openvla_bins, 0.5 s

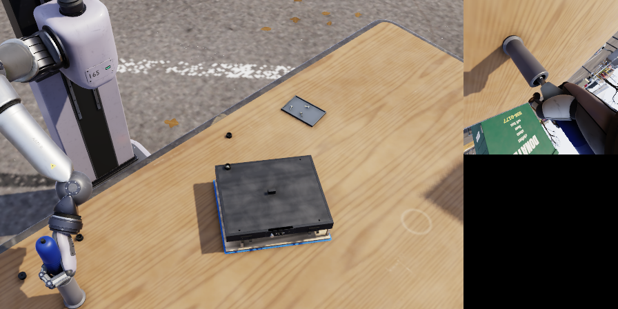R -382 256 941, -74 65 -15, 66 75 -3, 0, tips 33 51 87, 16 30 66, 4 29 66, -7 25 62. Base. Camera 1788, 1 -64 -77

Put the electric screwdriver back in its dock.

128 129 128 128 128 128 0 128 128 128 128 128 128 128 128 128 128 128 128 128 128 128
